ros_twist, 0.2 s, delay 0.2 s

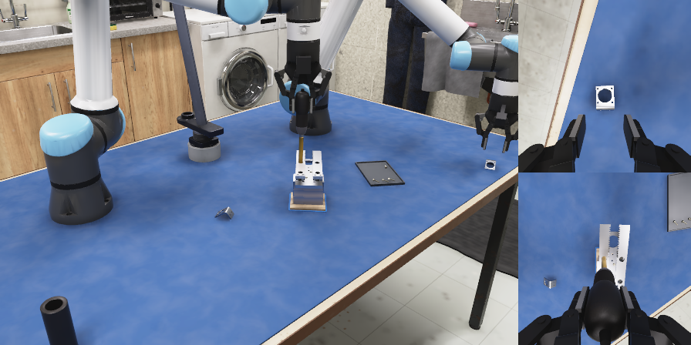R 382 29 253, 1 1 -100, 71 71 1, 35. L 636 572 72, 0 0 -100, -94 -34 0, 44. Camera 1119 -760 592, -68 59 -44, 66 75 -1

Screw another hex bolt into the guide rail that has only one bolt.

right_twist: {linear: {x: 0.000, y: 0.000, z: 0.000}, angular: {x: 0.00, y: 0.00, z: 0.00}}
right_gripper: {position: 0.025}
left_twist: {linear: {x: 0.000, y: 0.000, z: -0.024}, angular: {x: 0.00, y: 0.00, z: 0.04}}
left_gripper: {position: 0.044}
